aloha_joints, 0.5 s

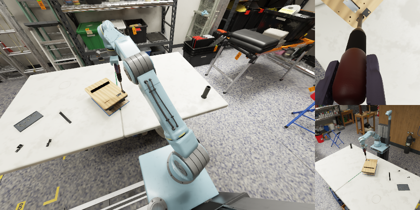R joints -20 48 -10 43 -24 111 73, 676 197 290, -4 7 -100, 99 -10 -5, 34. Torso joints 452. Base. Camera 11 159 673, 59 -21 -78, -34 -94 0
[-0.346, 0.838, -0.171, 0.751, -0.422, 1.932, 1.281, 0.47, 0.452, 0.000, 0.000, 0.000]

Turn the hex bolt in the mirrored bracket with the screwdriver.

[-0.332, 0.906, -0.107, 0.610, -0.549, 2.071, 0.855, 0.35, 0.452, 0.000, 0.000, 0.000]
